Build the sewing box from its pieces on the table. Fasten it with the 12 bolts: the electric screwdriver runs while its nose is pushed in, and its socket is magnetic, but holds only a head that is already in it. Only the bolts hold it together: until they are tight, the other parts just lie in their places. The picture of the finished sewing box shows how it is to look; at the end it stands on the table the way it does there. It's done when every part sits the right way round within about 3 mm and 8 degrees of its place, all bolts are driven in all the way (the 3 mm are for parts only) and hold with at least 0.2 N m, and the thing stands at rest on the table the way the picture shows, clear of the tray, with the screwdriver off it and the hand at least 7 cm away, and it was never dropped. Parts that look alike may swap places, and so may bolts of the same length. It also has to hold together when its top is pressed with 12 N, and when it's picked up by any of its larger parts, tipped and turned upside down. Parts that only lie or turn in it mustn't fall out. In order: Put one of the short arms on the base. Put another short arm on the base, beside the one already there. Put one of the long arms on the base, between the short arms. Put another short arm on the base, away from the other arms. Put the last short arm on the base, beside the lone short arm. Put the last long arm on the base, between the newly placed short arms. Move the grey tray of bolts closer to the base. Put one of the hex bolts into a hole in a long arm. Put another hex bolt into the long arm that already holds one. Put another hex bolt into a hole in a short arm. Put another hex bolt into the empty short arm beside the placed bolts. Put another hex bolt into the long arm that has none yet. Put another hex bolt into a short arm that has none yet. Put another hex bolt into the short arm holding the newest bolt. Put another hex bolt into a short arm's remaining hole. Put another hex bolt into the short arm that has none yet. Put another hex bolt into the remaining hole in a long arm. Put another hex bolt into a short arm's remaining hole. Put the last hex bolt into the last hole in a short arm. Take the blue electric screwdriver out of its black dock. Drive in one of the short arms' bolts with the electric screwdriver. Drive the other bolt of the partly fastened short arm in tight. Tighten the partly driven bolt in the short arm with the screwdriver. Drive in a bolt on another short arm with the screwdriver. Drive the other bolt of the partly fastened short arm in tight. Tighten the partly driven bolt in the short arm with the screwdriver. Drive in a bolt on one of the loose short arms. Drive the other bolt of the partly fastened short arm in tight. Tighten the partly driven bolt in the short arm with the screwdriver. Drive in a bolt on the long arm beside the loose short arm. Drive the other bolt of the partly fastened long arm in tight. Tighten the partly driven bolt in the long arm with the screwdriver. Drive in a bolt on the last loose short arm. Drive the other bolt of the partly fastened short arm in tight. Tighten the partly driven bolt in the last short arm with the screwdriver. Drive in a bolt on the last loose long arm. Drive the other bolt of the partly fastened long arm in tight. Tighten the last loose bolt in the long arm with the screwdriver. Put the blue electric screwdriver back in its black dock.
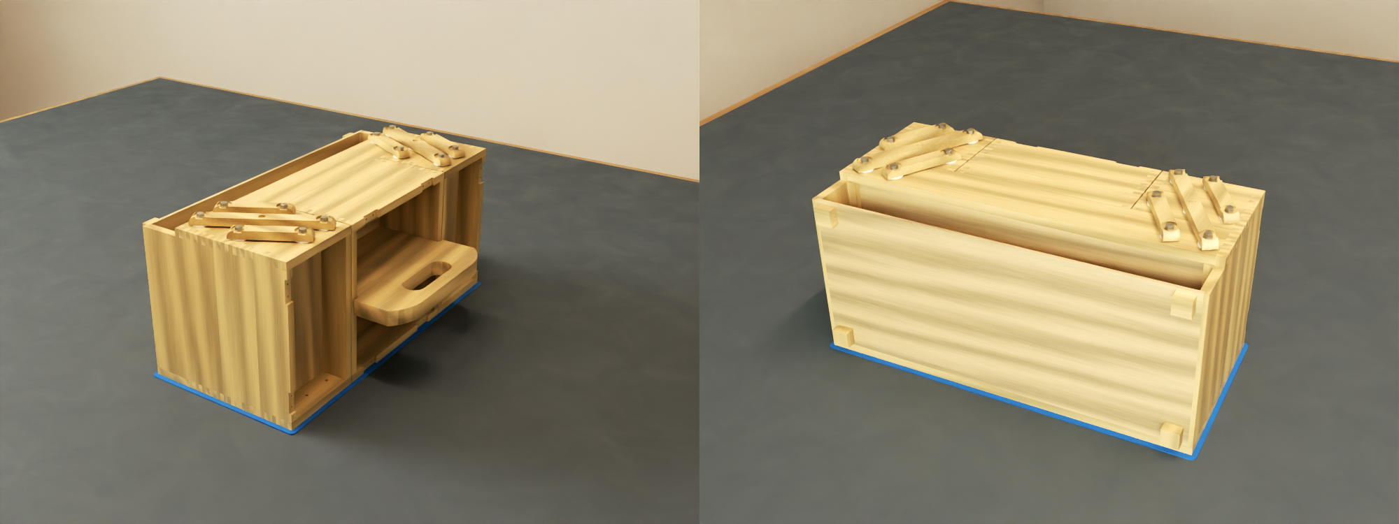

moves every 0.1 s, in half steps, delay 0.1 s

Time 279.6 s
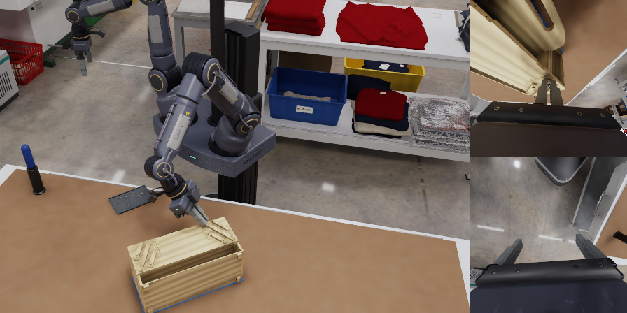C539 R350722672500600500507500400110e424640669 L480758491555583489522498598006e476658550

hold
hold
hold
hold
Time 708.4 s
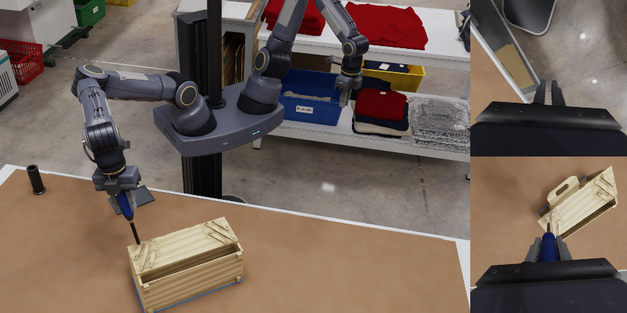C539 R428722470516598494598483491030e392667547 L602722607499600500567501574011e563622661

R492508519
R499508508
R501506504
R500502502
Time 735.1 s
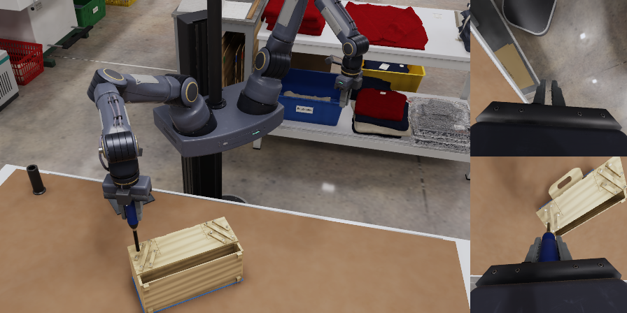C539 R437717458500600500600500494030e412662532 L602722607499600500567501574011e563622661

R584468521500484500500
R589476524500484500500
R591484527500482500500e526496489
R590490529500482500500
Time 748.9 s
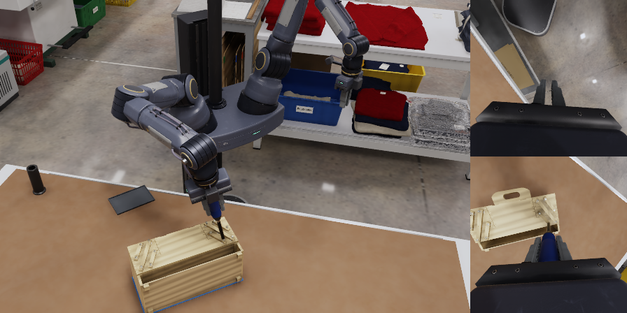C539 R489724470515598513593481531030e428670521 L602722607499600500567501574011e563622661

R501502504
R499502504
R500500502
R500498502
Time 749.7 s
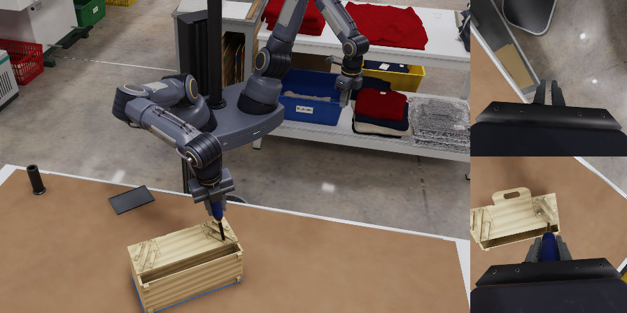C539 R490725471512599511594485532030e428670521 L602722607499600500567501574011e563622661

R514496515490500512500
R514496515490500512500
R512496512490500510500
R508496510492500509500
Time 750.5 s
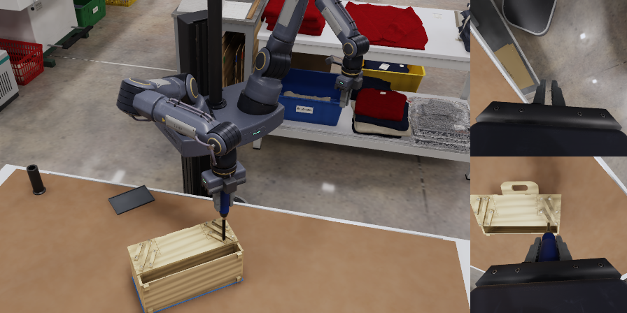C539 R494724474500600500577500564030e432666521 L602722607499600500567501574011e563622661

R498498500500428500500
R500496502500506500500
R502496502500574500500e506494503
R501496504500600500500
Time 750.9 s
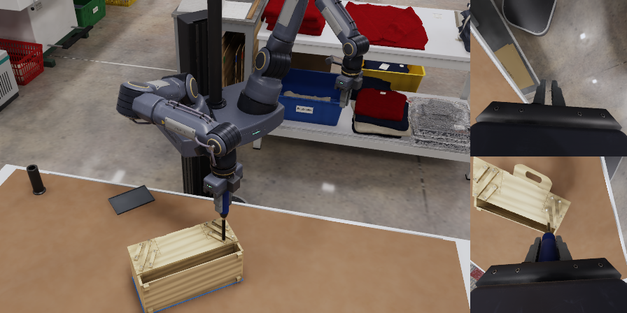C539 R494725474500600501574500567030e432666521 L602722607499600500567501574011e563622661

R499498504500604500500
R500496502500604500500e505484505
R500496502500602500500
R500498502500602500500e505488505
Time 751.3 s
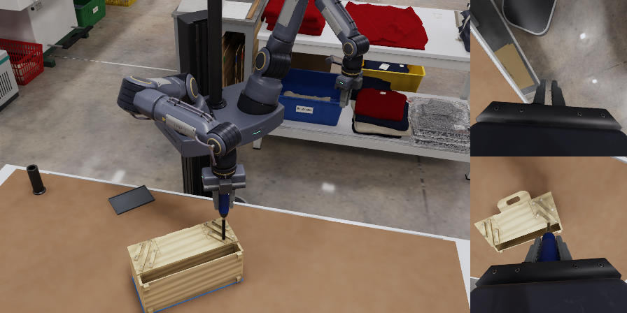C539 R494725474500600501600500497030e433663522 L602722607499600500567501574011e563621661

R500498502500572500500
R500498502500496500500
R500498502498426500500
R498498502498400500500e494520491
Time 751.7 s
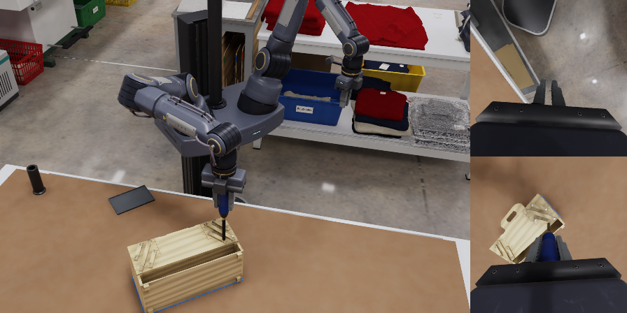C539 R495725474500600500600500492030e433662523 L602722607499600500567501574011e563622661

R498498502500412500500
R498498502500454500500
R500498502500484500500
hold
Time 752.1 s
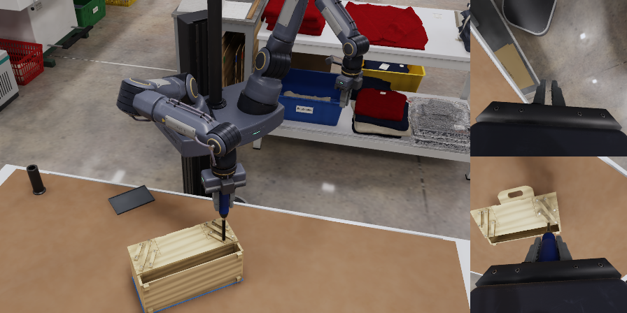C539 R494725474500600500594500533030e432665522 L602722607499600500567501574011e563622661

hold
hold
hold
hold
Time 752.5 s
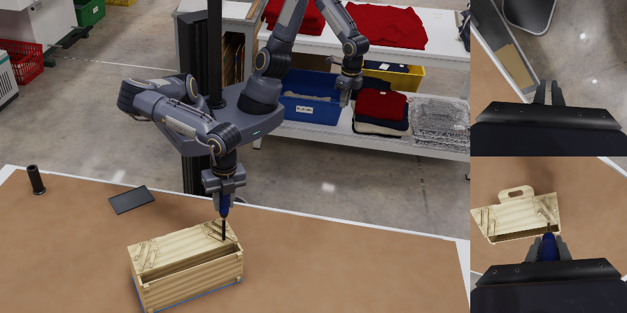C539 R494725474500600500594500533030e432665522 L602722607499600500567501574011e563622661

hold
hold
hold
R497498504
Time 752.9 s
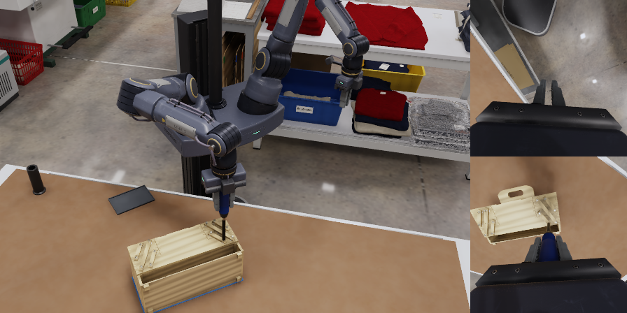C539 R494725474500600500595500533030e432665522 L602722607499600500567501574011e563622661

hold
R495500503
hold
hold
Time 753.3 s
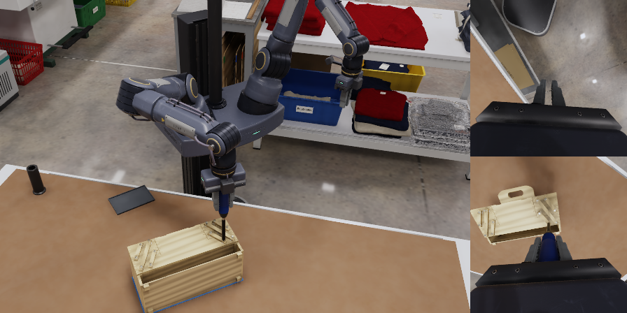C539 R494725474500600500594500533030e432665522 L602722607499600500567501574011e563622661

hold
hold
hold
hold
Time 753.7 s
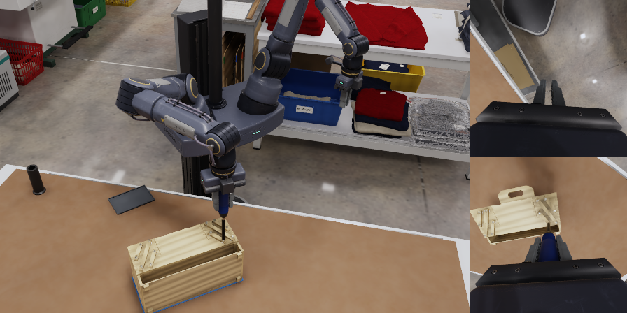C539 R494725474500600500595499533030e431665522 L602722607499600500567501574011e563622661

hold
hold
R500498502
R502498500
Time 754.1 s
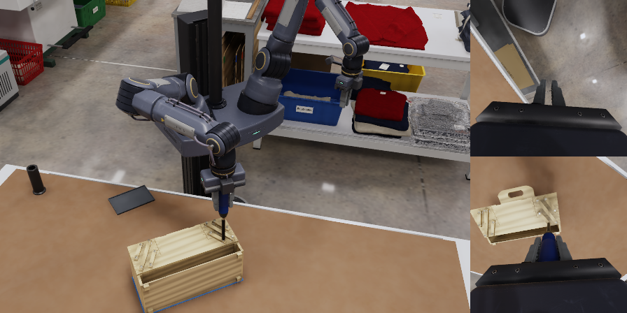C539 R494725474500600500595500533030e432665522 L602722607499600500567501574011e563622661

hold
hold
R500498502
R498498502
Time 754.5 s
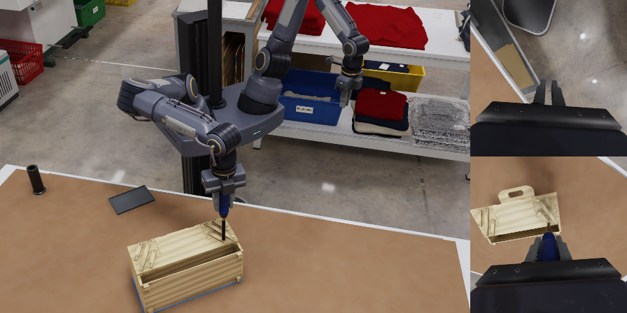C539 R494725474500600501595500533030e432665522 L602722607499600500567501574011e563622661

hold
R500498502
R502498502
hold
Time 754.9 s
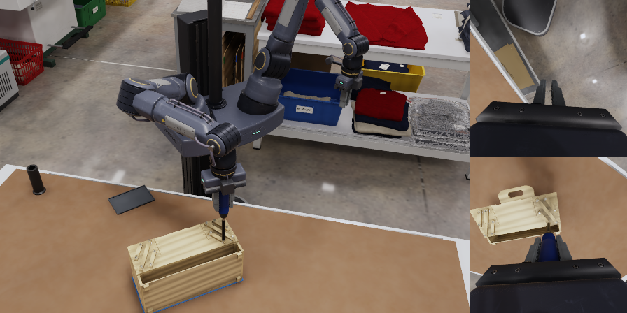C539 R494725474500600501595500533030e432665522 L602722607499600500567501574011e563622661

R501498504
R499498506
hold
R497498506
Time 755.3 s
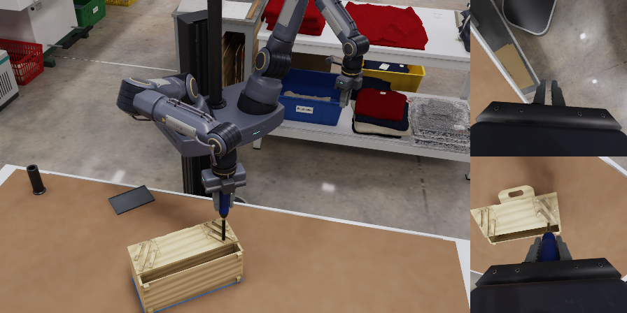C539 R494725474500600500595500533030e432664522 L602722607499600500567501574011e563622661

R497498504
R496498501
R496498499
R498498500
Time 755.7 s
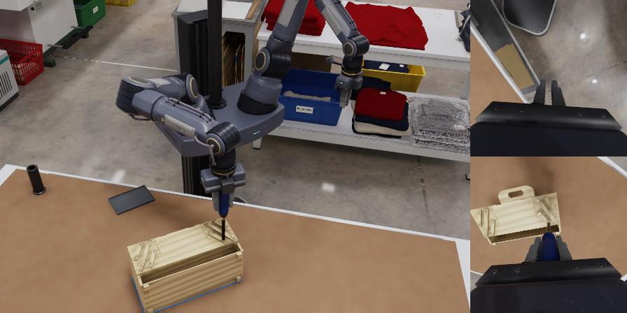C539 R494725474500600500594500533030e431665522 L602722607499600500567501574011e563622661

R500498500
R502500500
R504500503
R503500505
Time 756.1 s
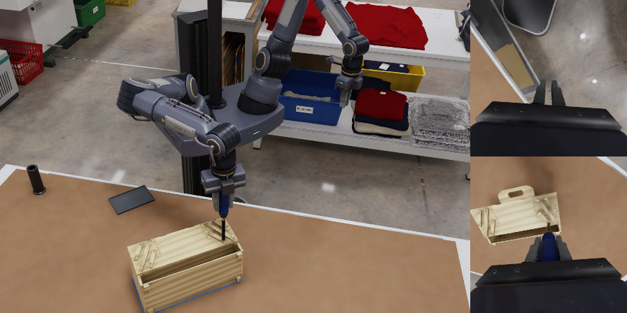C539 R494725474500600501595500533030e432665522 L602722607499600500567501574011e563622661

R503500507
R501500506
R501500506
hold
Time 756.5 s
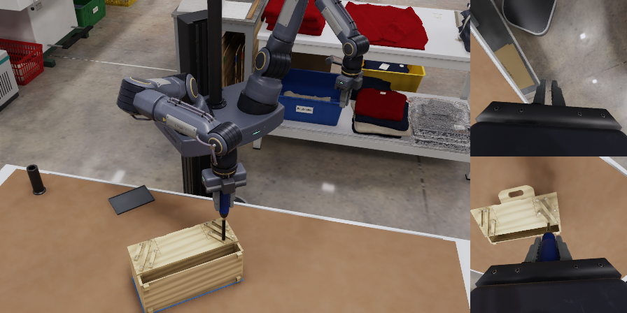C539 R494725475499600499595501533030e432664522 L602722607499600500567501574011e563622661

hold
hold
hold
R500502502
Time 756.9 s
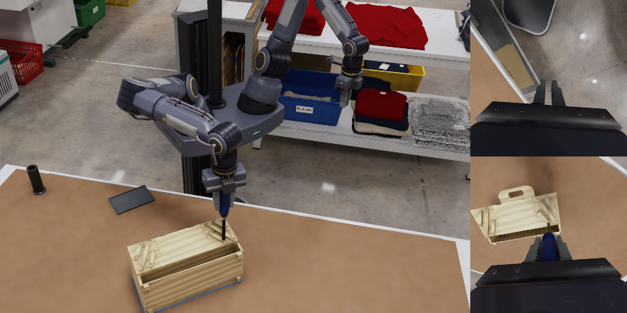C539 R494725475499600499595501533030e432664522 L602722607499600500567501574011e563622661

R498506502
R498508500
R498508502
R500506502
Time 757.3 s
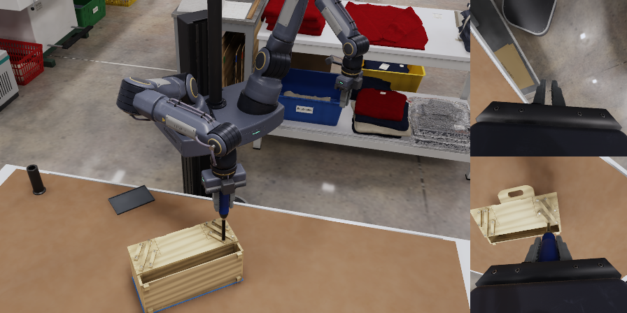C539 R494725474500600500595500533030e432665522 L602722607499600500567501574011e563622661

R500506502
hold
hold
hold
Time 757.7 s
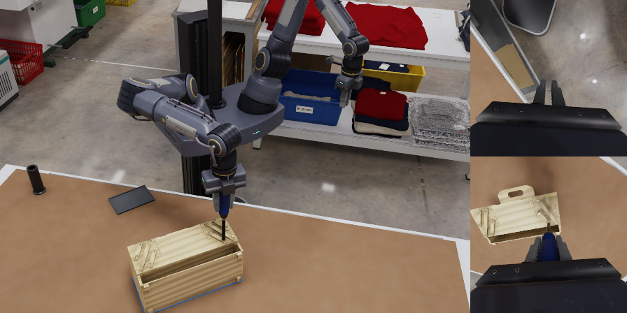C539 R494726474500600500595500533030e432665522 L602722607499600500567501574011e563622661

hold
hold
hold
hold
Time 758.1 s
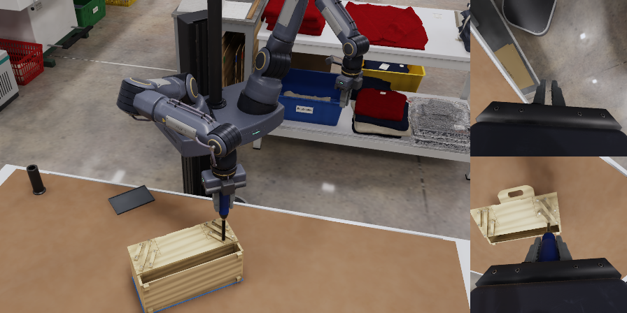C539 R494726474500600500594500533030e432665522 L602722607499600500567501574011e563622661

hold
hold
R500506502
hold
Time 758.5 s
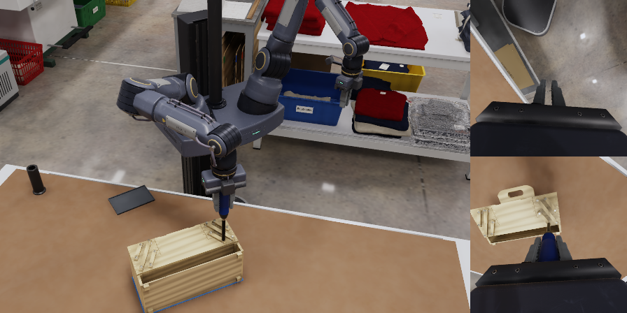C539 R494726474500600500595500533030e432665522 L602722607499600500567501574011e563622661

R499506504
hold
hold
hold
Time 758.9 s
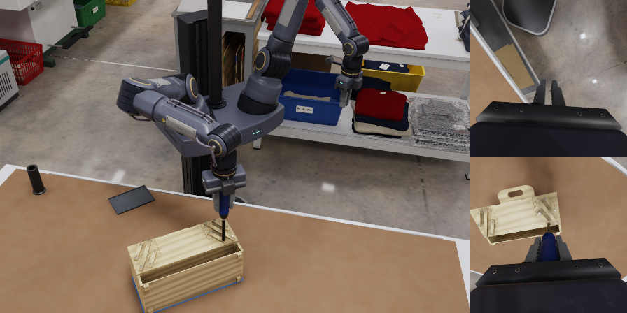C539 R494726474499600500595501533030e432665522 L602722607499600500567501574011e563622661

hold
hold
hold
hold
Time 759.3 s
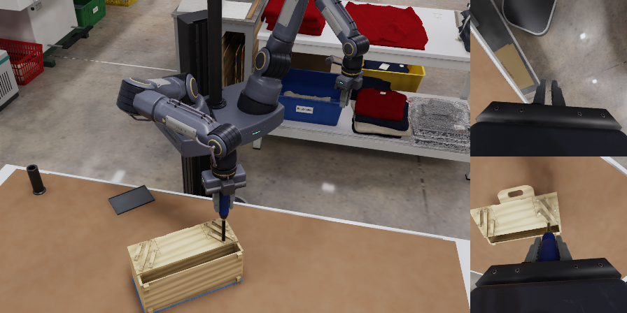C539 R494726474500600500595501533030e432665522 L602722607499600500567501574011e563622661

hold
hold
hold
R498500502
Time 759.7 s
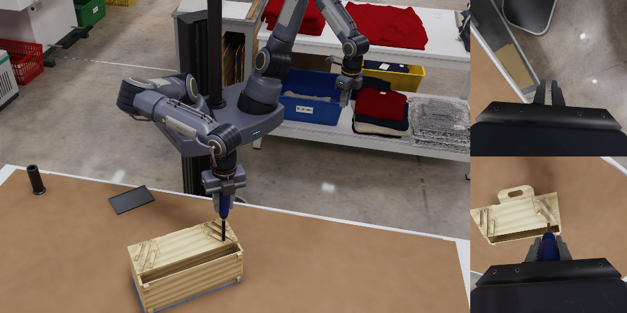C539 R494726474500600500595501533030e432665522 L602722607499600500567501574011e563622661

R500494502
R500494502
hold
hold
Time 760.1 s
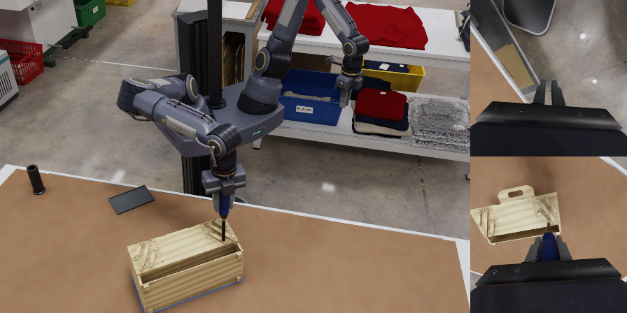C539 R494726474500600500595500533030e432665522 L602722607499600500567501574011e563622661

hold
hold
hold
hold
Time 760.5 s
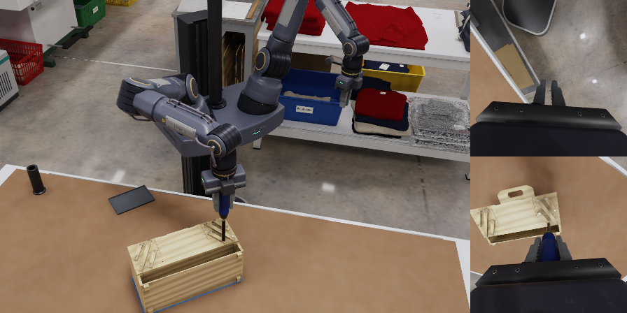C539 R494726474500600500595500533030e432665522 L602722607499600500567501574011e563622661

hold
hold
hold
hold
hold
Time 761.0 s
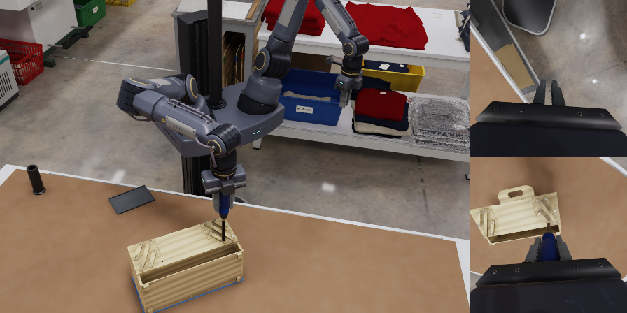C539 R494726474500600500595500533030e432665522 L602722607499600500567501574011e563622661

hold
hold
hold
hold
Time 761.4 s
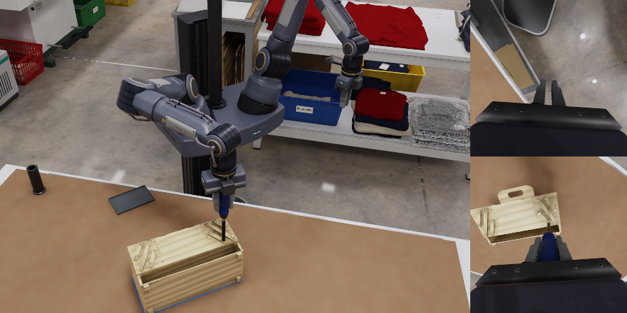C539 R494726474500600500595500533030e432665522 L602722607499600500567501574011e563622661

R499494504
R499490504
R497482504
R497474508500500502500
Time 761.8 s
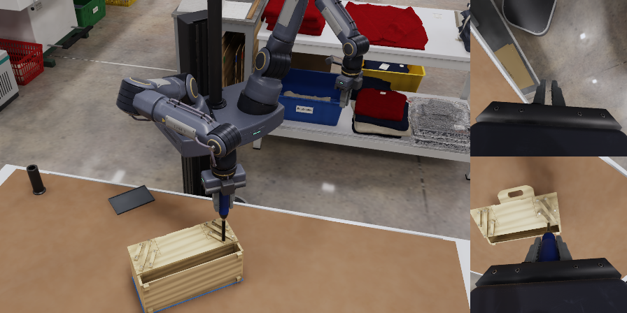C539 R494725474500600500595500533030e432664522 L602722607499600500567501574011e563622661

R493474517495500503500e495488507
R488484532488500508500
R480494545481500513500
R476498553481500515500
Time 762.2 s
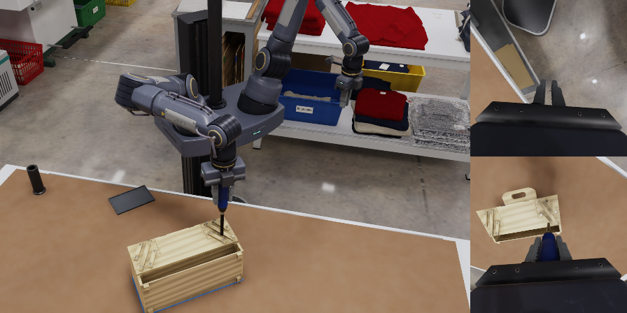C539 R492721479496600494594506532030e429658526 L602722607499600500567501574011e563622661

R477502549483500513500
R484508534488500508500
R493510517
R497508508
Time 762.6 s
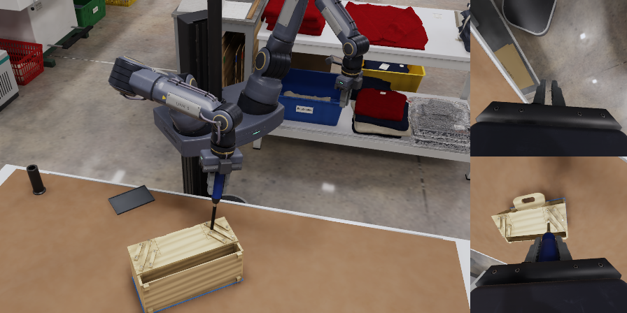C539 R489723487488598483593517531030e426653531 L602722607499600500567501574011e563622661

R497504504
hold
hold
hold
hold
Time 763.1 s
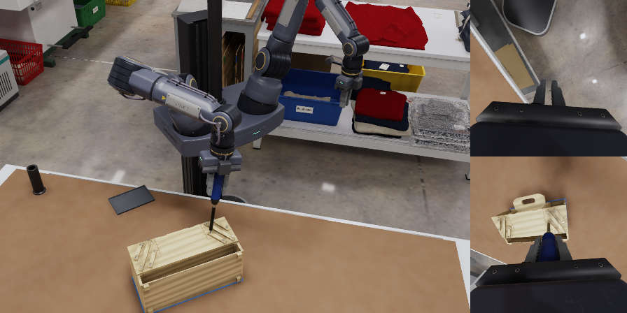C539 R488724487488598484594517531030e426653531 L602722607499600500567501574011e563622661

hold
R500500500
R500502498e501510492
R500504498
R500504500
hold
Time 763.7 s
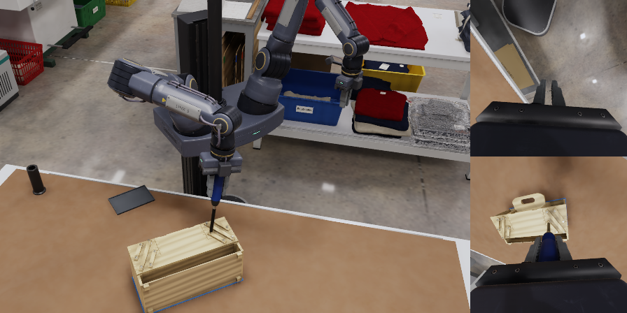C539 R489725487488598484594517531030e426655530 L602722607499600500567501574011e563622661

R498498502
R494498497505500497500
R491496492509500494500
R490496488512500492500
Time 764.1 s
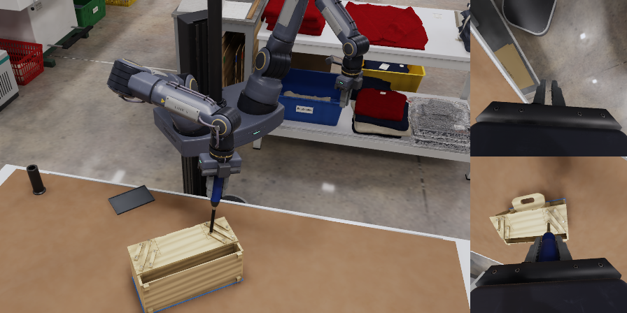C539 R488725486490599487594514532030e425655530 L602722607499600500567501574011e563622661

R488496488512500490500
R488496488512500490500
R490494488512500492500
R492496490509500494500
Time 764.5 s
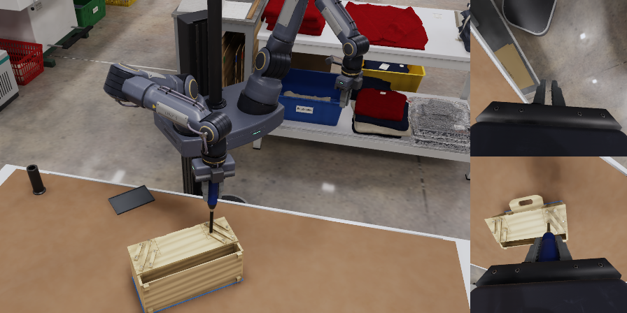C539 R485725483497600496594504533030e423658529 L602722607499600500567501574011e563622661

R493498493507500495500
R494498497505470497500
R498496500502428500500e494524489
R500496502500402500500
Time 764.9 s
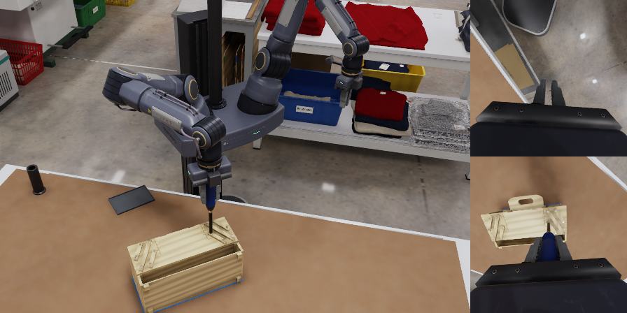C539 R484725481500600500588500547030e422660528 L602722607499600500567501574011e563622661

R500498502500400500500
R498498502500458500500
R500498502500540500500e504496501
R502496502500590500500
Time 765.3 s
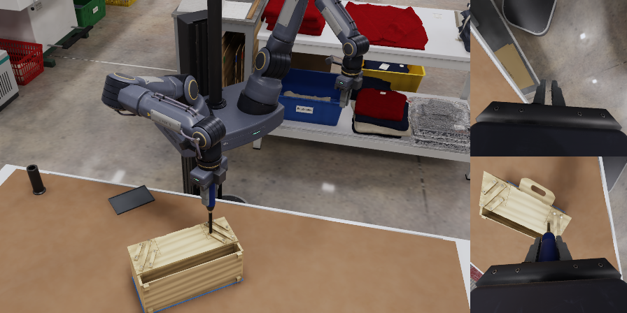C539 R484725481500600500566500575030e421663527 L602722607499600500567501574011e563622661

R500496502500602500500e507482505
R500496502500604500500
R498498502500604500500e507482507
R499496504498606500500
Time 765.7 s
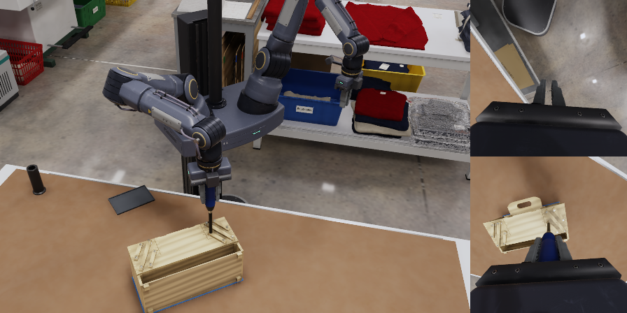C539 R485725481500600501600500509030e423659528 L602722607499600500567501574011e563621661

R499496504498602500500
R500498502500542500500e506496501
R500498502500462500500
R498500502500410500500
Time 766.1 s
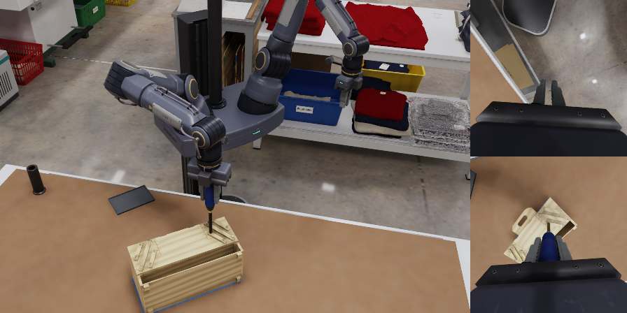C539 R485725481500600500598500482030e423657529 L602722607499600500567501574011e563622661

R498500502500400500500e492524488
R500500502500426500500
R500500502500466500500
R500500502500492500500
